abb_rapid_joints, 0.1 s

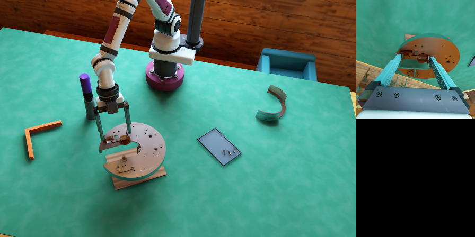R joints 19 28 107 17 40 -81, 439 -82 135, 30 18 -94, -51 86 0, 80. Camera 1067 175 1042, -63 -6 -77, -18 98 7
MoveAbsJ [18.8,28.3,106.8,16.9,40.4,-81.0], vmax, fine, tool0;
g_MoveTo 80.0;

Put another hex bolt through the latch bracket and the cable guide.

MoveAbsJ [19.3,26.1,106.9,15.1,42.7,-80.7], vmax, fine, tool0;
